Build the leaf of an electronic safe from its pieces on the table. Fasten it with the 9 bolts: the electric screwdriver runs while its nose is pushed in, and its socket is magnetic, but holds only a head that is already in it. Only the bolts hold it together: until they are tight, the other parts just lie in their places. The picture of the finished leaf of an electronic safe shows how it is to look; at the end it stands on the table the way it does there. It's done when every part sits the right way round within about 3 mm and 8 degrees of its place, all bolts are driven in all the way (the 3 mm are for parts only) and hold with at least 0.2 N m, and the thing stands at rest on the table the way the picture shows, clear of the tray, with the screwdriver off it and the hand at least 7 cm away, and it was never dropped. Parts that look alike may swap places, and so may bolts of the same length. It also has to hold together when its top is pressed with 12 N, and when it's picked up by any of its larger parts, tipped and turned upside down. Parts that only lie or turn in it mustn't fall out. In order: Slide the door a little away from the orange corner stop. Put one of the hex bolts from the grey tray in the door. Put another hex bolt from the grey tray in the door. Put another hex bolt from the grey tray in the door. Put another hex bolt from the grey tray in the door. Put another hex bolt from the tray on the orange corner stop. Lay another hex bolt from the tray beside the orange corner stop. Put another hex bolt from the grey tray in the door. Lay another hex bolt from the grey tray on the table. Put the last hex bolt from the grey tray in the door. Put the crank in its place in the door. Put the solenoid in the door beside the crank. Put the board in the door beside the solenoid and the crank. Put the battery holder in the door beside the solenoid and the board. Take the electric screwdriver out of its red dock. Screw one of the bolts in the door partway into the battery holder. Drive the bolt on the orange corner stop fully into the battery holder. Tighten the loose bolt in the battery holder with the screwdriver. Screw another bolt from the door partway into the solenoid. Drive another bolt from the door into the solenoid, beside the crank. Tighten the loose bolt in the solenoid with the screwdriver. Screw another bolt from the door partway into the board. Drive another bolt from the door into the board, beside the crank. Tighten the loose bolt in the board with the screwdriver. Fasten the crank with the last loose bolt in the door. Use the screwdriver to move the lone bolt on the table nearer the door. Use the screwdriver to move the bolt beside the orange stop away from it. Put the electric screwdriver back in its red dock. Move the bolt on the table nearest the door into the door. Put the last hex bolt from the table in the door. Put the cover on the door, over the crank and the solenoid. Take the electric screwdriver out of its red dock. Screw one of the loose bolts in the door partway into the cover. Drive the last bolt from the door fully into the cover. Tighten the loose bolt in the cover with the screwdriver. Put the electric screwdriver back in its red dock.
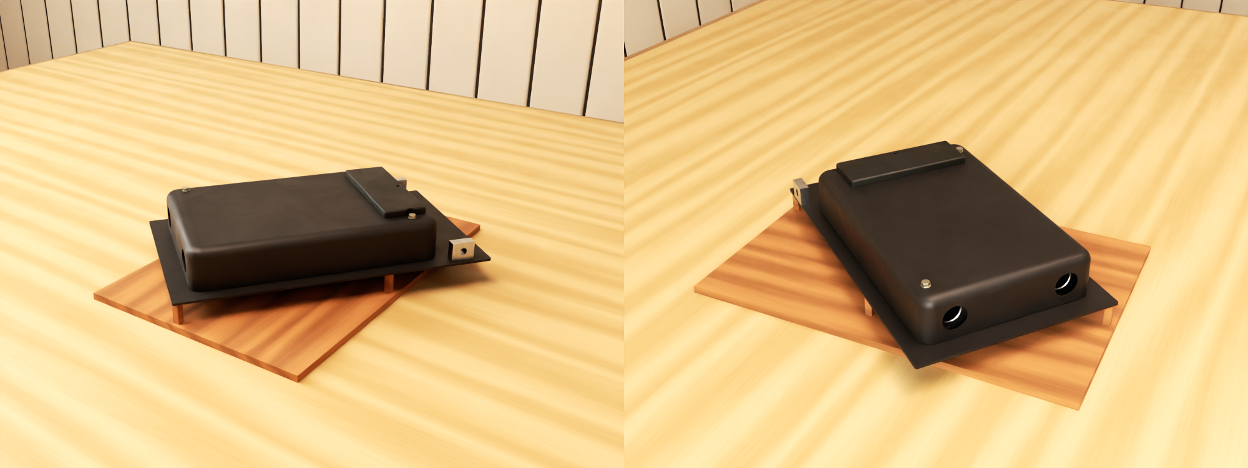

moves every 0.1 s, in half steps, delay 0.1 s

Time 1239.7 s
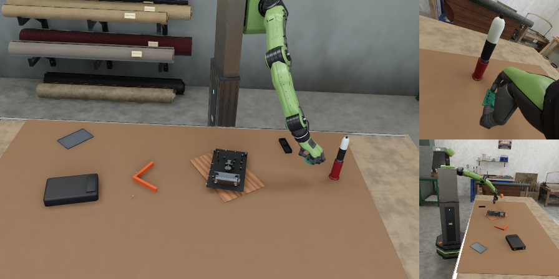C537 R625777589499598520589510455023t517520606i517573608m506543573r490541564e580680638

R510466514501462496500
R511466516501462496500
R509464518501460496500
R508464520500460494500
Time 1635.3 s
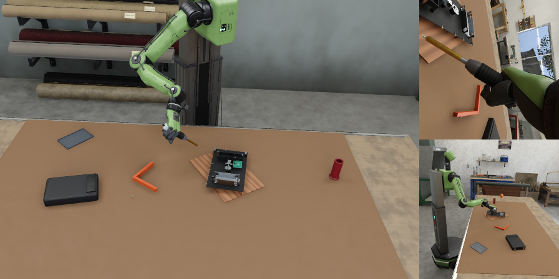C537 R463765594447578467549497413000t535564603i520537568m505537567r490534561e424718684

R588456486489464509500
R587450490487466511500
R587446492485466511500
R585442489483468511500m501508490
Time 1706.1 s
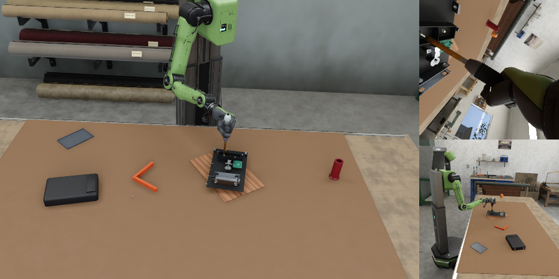C537 R526746585489510401599503490000t535564603i520537568m505537567r491534561e462744693

Rm501508490
hold
hold
hold
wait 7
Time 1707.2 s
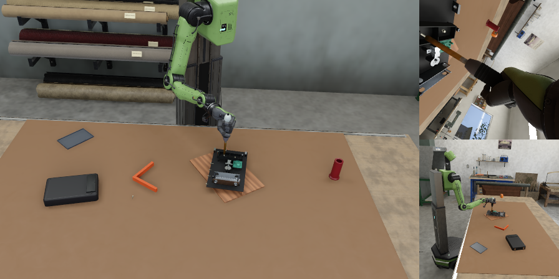C537 R526746585489510401599503490000t535564603i520537568m506537567r491534561e462744693

hold
hold
hold
Rm500508490
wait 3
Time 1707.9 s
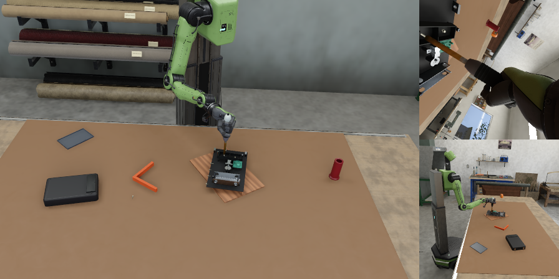C537 R526746585489510401599503490000t535564603i520537568m506537567r491534561e462744693

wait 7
Rm499508490
hold
hold
hold
hold
Rm500508490
hold
hold
R502500504m501508490
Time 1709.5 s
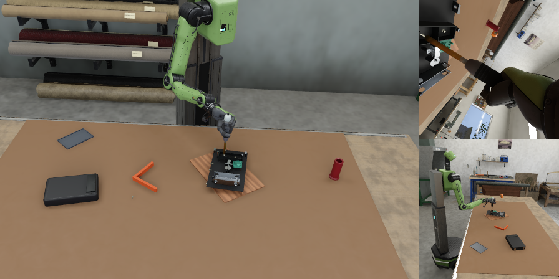C537 R526746585489510401599503490000t535564603i520537568m505537567r491534561e462744693

R504500504
R504502504
hold
R500502504r499509493
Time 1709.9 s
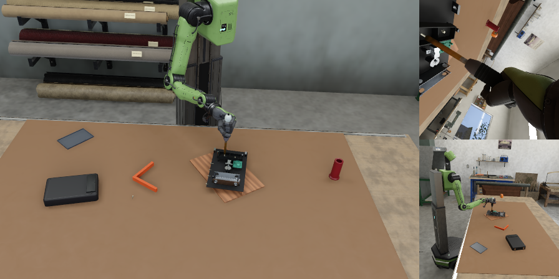C537 R526746586489510401599503490000t535564603i520537568m506537567r491534561e463745693

hold
hold
hold
hold
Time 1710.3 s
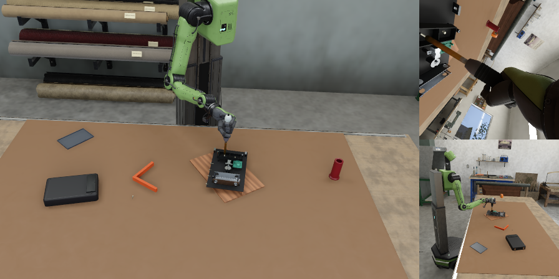C537 R526747586490510401599503490000t535564603i520537568m506537567r490534561e463745693

hold
hold
hold
hold
Rm500508490
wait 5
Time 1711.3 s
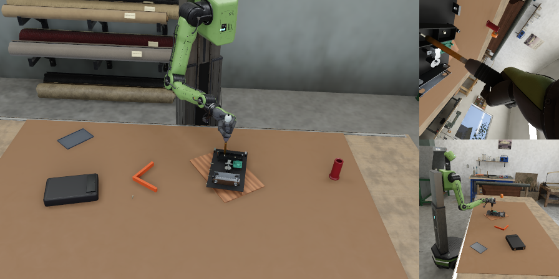C537 R526747586490510401599503490000t535564603i520537568m506537567r490534561e463745693

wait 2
R500500502
R500502502
R500502502
R502502504
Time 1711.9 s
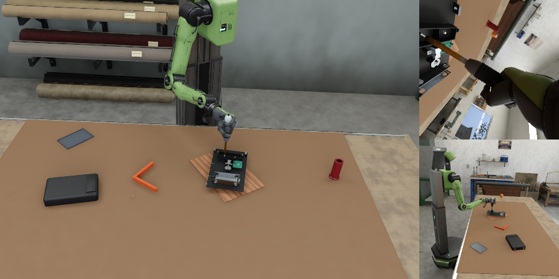C537 R526747586490510401599503490000t535564603i520537568m506537567r490534561e463745693

Rm499508490
R500500504
R498500502
hold
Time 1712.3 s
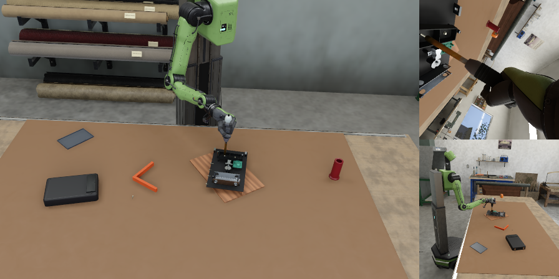C537 R526747586490510401599503490000t535564603i520537568m505537567r490534561e463745693

R498500502
R500500504m500508490
hold
R502502504m501508490
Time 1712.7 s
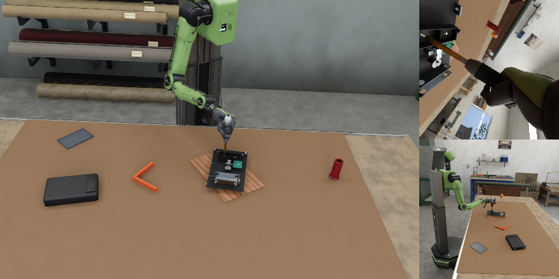C537 R526748586490510401599503490000t535564603i520537568m505537567r490534561e463745693

R500502504
R500502504502500500500
hold
hold
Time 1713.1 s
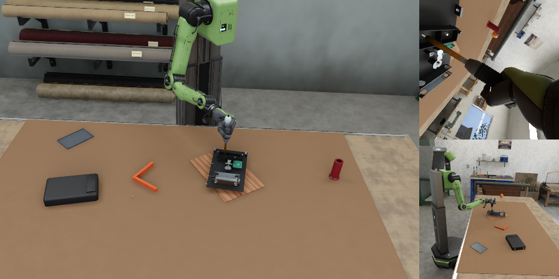C537 R526748586490511401599503490000t535564603i520537568m506537567r490534561e463745694

R498498502
hold
hold
hold
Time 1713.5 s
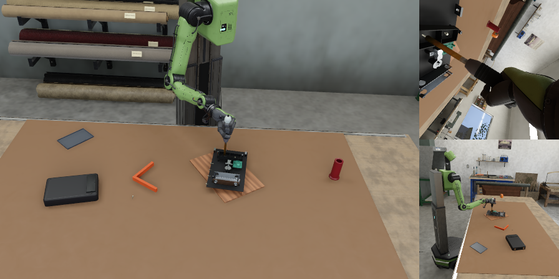C537 R526748586490511401599503490000t535564603i520537568m506537567r490534561e463745693

hold
hold
hold
Rr499510493
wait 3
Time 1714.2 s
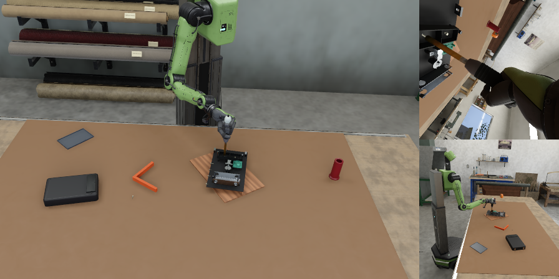C537 R526748586490511401599503490000t535564603i520537568m506537567r490534561e463745693

hold
Rm500508490
hold
hold
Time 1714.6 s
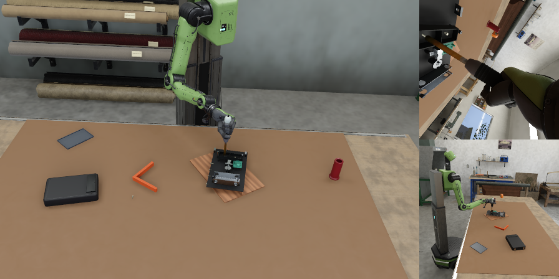C537 R526748586490511401599503490000t535564603i520537568m506537567r490534561e463745693

hold
hold
R500500504
R500502504
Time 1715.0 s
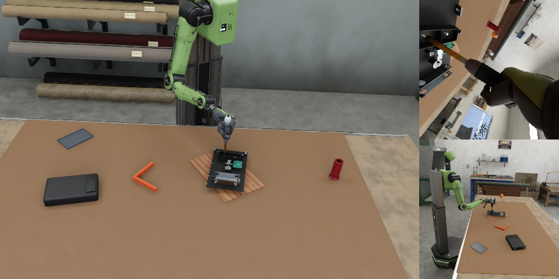C537 R526748586490511401599503490000t535564603i520537568m506537567r490534561e463745693

Rr500509492
hold
hold
hold
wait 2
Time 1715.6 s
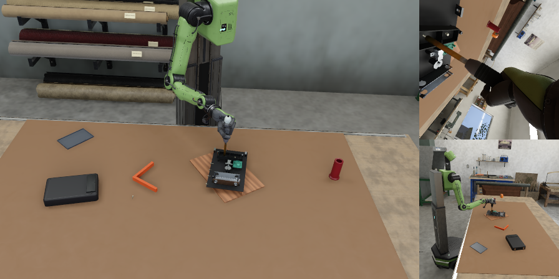C537 R526748586490511401599503490000t535564603i520537568m506537567r491534561e463745694

hold
hold
Rr499510493
hold
hold
Ri502507490
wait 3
Rm499508490
hold
hold
Ri501508490
R500500502
Rm500508490
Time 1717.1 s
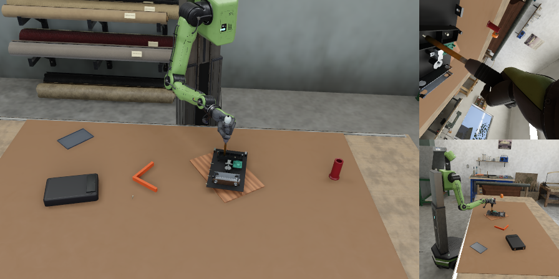C537 R526748586490511401599503490000t535564603i520538568m505537567r491534561e463745694

R502500502
hold
hold
hold
Ri501507490m501508490
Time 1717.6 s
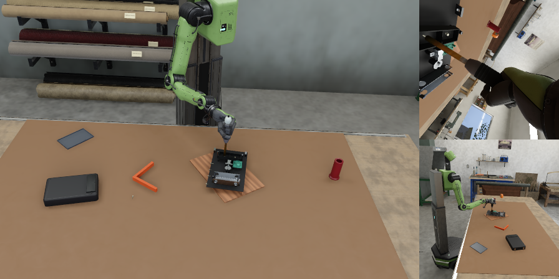C537 R526749586489511401599503490000t535564603i520538568m506537567r490534561e464745693

hold
Rr498509492
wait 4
Rr500510493
hold
hold
hold
Rm500508489
hold
hold
hold
Ri501507489
R500498500
R500500500
R500500502m499508490
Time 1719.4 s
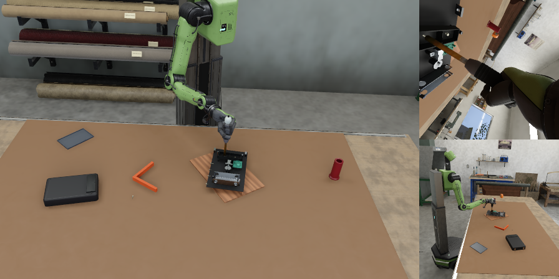C537 R526749586489511401599503490000t535564603i520537568m506537567r491534561e464745693

R502500504
hold
R500500502
hold
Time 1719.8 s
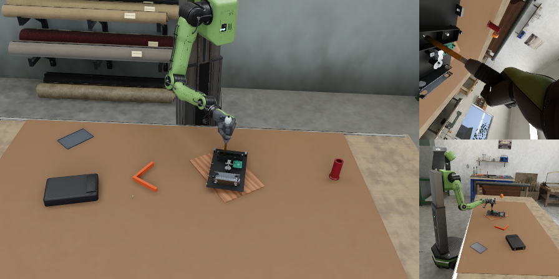C537 R527749586489511401599503490000t535564603i520537568m505537567r491534561e464745693

R500500500
R502500502m500508490
R500502504
Rm501509490
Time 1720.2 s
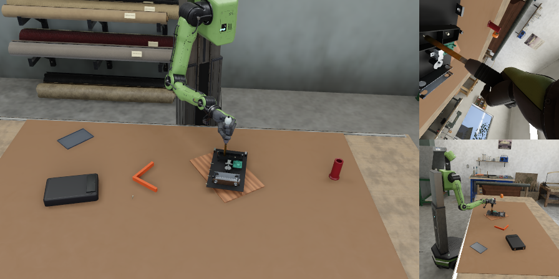C537 R527749585489511401599503490000t535564603i520537568m505537567r491534561e464745693

hold
R500502502
Rr499509492
hold
R500504500
hold
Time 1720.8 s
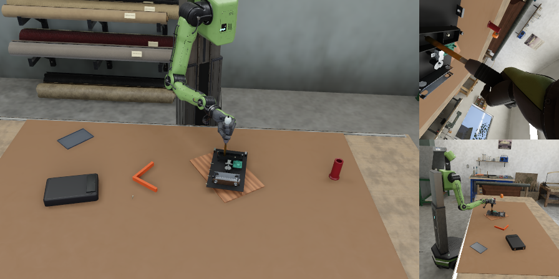C537 R526749586489511401599503490000t535564603i520537568m506537567r490534561e464745694

R500504498
R500506496
hold
R498506496500500500500
R498508496r499510493
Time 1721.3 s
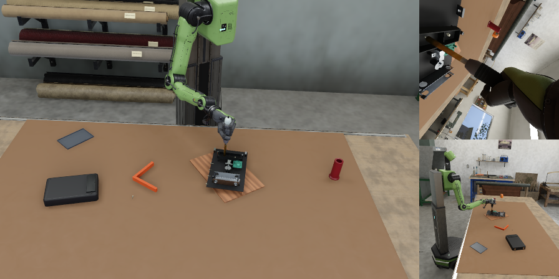C537 R526750585489511401599503490000t535564603i520537568m506537567r490534561e464745693

hold
hold
R498506496
hold
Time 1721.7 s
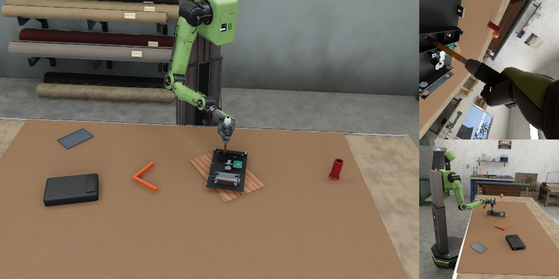C537 R526750585489511401599503490000t535564603i520537568m506537567r490534561e464745693

hold
R500508496
hold
Rm500508490
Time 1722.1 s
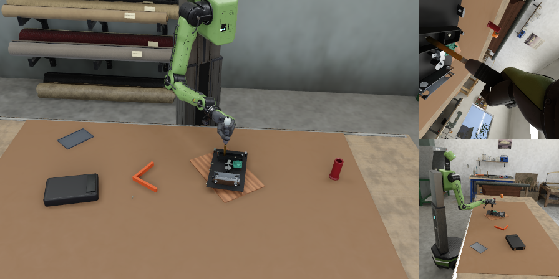C537 R526750585489511401599502490000t535564603i520537568m506537567r490534561e464745693

R498508498
hold
R500508496
hold
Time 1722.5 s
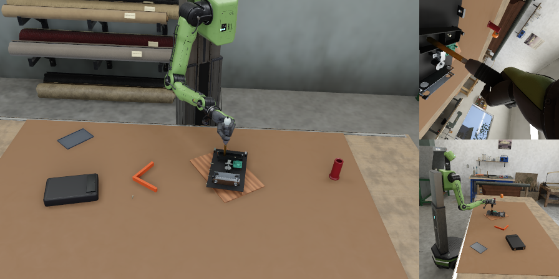C537 R526750585489511401599502490000t535564603i520537568m505537567r490534561e463745693

hold
hold
R500506496
Rr500510493
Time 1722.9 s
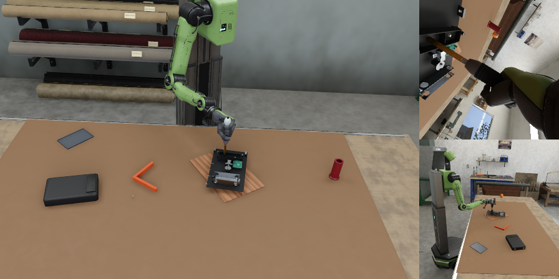C537 R526750585489511401599502490000t535564603i520537568m505537567r490534561e464745693

hold
Ri501507490
hold
hold
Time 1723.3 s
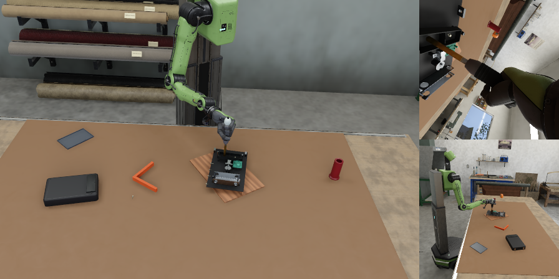C537 R526750585489511401599502490000t535564603i520537568m505537567r491534561e464745693

hold
hold
hold
hold
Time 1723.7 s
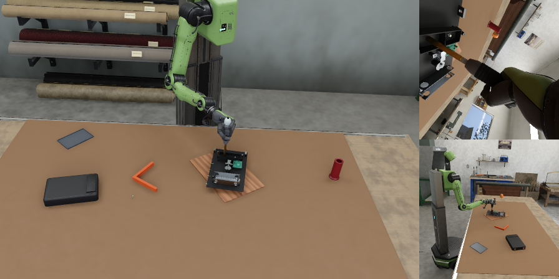C537 R526750585489511401599502490000t535564603i520537568m505537567r491534561e464745693

hold
hold
hold
hold
hold
Rr499509493
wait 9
R503504494
hold
R502506496r499509492
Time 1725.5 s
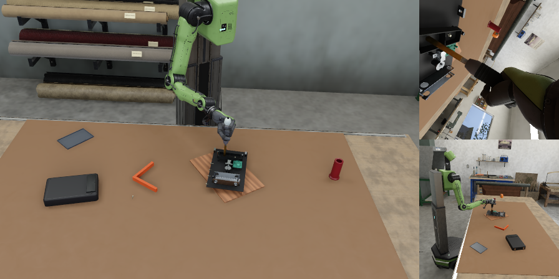C537 R526750585489511401599503489000t535564603i520537568m505537567r491534561e464745693

hold
R500506496
hold
hold
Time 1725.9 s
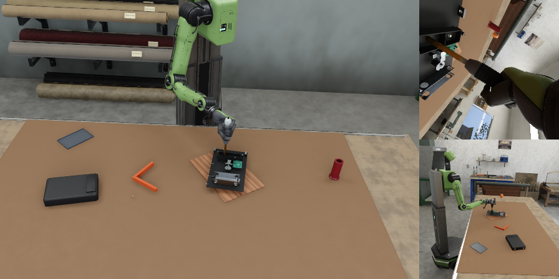C537 R526750585489511401599503490000t535564603i520537568m505537567r490534561e464745694

R501506494
hold
R501508494
R500508496
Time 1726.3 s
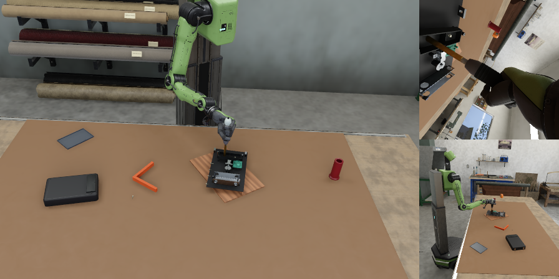C537 R526751585489511401599503490000t535564603i520537568m505537567r490534561e464745694

hold
R501508494
R499508492i502507489
hold
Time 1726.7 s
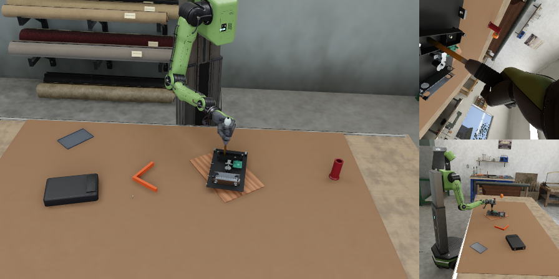C537 R526751586490510401599503490000t535564603i520538569m505537568r490534561e464745694

Rr500510493
R501508492
hold
Ri501507489
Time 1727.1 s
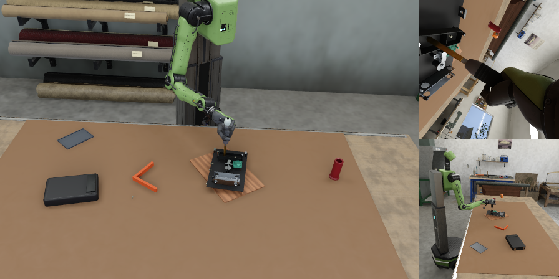C537 R526751585489511401599503490000t535564603i520538569m505537568r491534561e464745694

R501510492
Rm500508489
hold
hold
